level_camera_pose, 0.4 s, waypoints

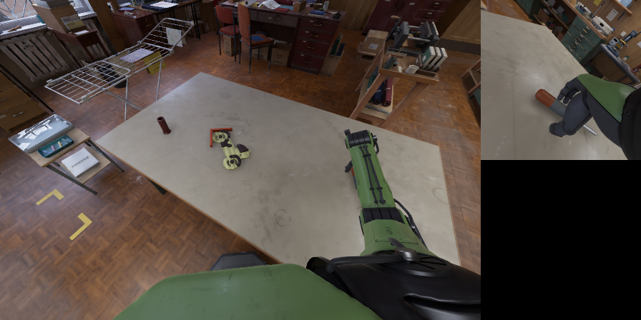R 519 614 385, -2 100 -2, 99 2 -13, 54, tips 15 12 124, 24 81 125, 6 81 125, -10 40 66. Base. Head -5 54. Camera 1446, 0 81 59, 100 0 0
R630653346498600498599502487054t500500500i500500500m500500500r500500500 B500500500 E500500

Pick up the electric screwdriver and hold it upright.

R639653342503600498598497482054t500499500i500500501m500501500
